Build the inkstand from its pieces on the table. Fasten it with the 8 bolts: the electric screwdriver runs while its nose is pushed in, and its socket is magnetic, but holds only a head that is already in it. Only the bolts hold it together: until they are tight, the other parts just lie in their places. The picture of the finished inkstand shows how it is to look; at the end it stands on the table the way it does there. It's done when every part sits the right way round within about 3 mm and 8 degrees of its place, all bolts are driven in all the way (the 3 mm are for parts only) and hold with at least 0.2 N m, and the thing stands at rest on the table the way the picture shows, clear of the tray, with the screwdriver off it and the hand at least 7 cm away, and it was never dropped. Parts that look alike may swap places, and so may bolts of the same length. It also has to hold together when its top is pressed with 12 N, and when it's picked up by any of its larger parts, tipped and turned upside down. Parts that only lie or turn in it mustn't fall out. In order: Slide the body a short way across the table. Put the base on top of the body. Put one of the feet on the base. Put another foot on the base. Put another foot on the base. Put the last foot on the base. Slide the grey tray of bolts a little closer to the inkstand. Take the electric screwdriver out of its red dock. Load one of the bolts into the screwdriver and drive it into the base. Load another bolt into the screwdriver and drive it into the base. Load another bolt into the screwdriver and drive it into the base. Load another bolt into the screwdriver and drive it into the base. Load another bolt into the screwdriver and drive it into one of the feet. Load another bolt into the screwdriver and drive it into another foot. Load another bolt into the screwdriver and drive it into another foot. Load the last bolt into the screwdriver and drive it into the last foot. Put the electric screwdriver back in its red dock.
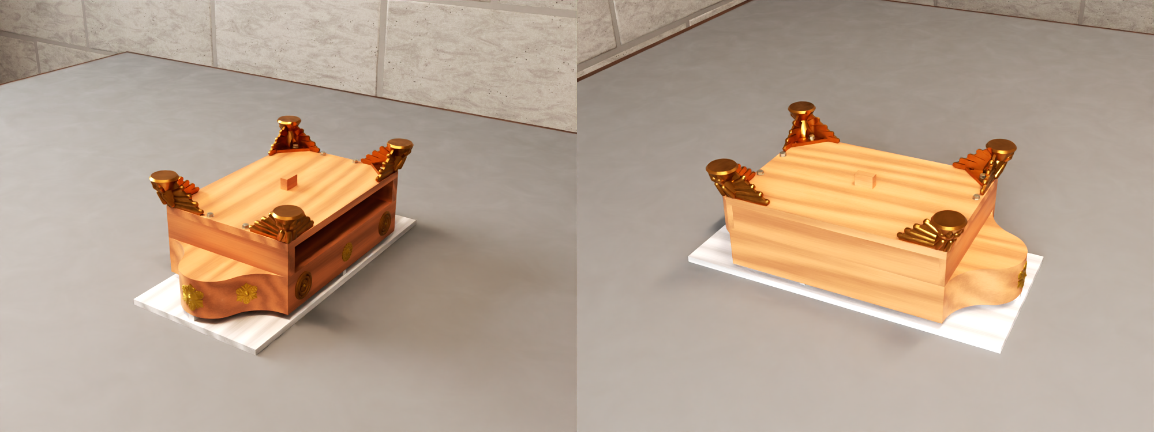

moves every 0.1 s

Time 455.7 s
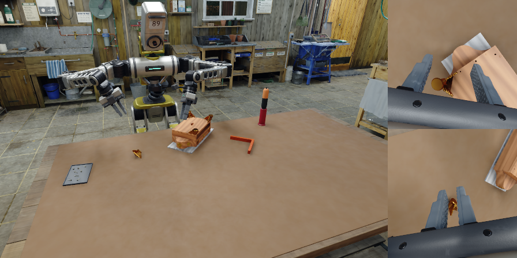C526 R408618536538592511588460526015e329583570 L485621526476588460479536591059e545576604

R485502500497500512500 L475503493489529490500
R493501500498499506500 L475504493488529490500
L476505494488528490505
R501500501500500500500 L477504493488528490500
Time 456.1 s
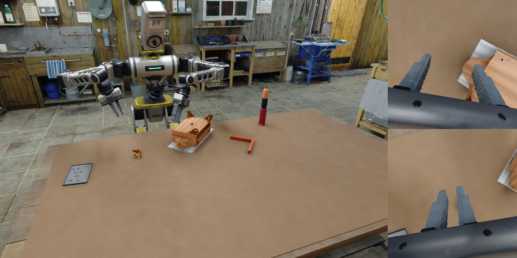C526 R406619536531595509591468527015e329581570 L474623523471585456524551583064e541576599

L477504493488528489500
R500500500 L475506493487527489500
L475508493487527489500
L474509492487527488500
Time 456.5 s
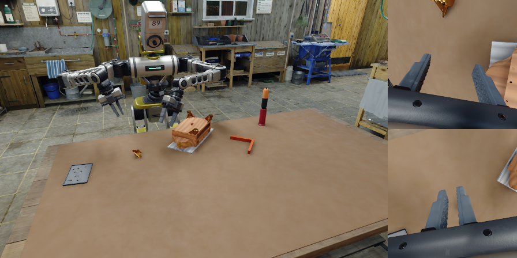C526 R406618537531595509591468527015e329581570 L464625520466582453562556554064e536578595

L474509492486527488500
L474508492485527488500
L474508493485526487500
L475509493485525487500
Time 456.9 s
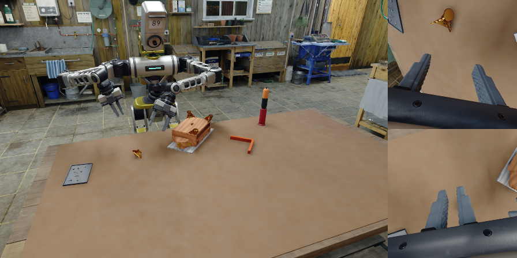C526 R406618537531595509591468527015e329581570 L452629517463578450586549512064e529580590

L476511493485525487500
L476514492484525487500
L475516492484525487500
L476518493484524487500
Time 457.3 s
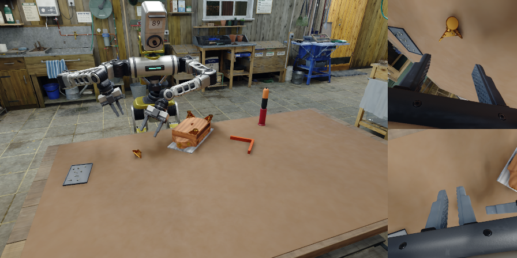C526 R406618537531595509591468527015e329581570 L442635513458574447590529469064e522582586

L478517493485522487500
L481515495487518489500
L485513497490515492500
L490510498493510494500
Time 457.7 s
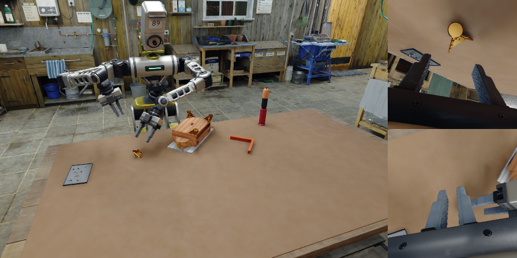C526 R406618537531595509591468527015e329581570 L434642511455571446582508443064e515584584

L494507498495506496500
L496503499
hold
hold
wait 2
